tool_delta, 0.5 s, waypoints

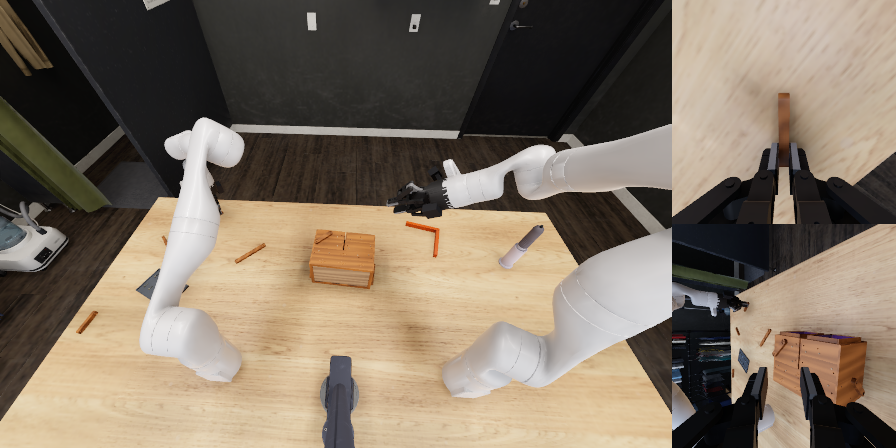R 174 518 497, -72 62 31, 64 77 -4, 30. L -498 788 731, 0 100 0, -59 0 81, 8. Camera 1581, 0 77 64, 100 0 0

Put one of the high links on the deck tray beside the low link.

R503497504500500500499 L500497485500500500492
